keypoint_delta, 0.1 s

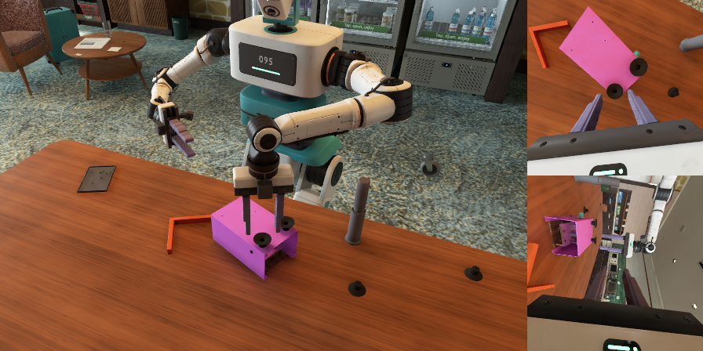R -206 596 962, 52 0 -85, 0 -100 0, 36. L 1 669 714, 0 100 0, 99 0 11, 60. Base. Camera 837, 0 59 81, 100 0 0

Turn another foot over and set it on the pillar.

R500500500500500500500500500 L502500500 B500500500
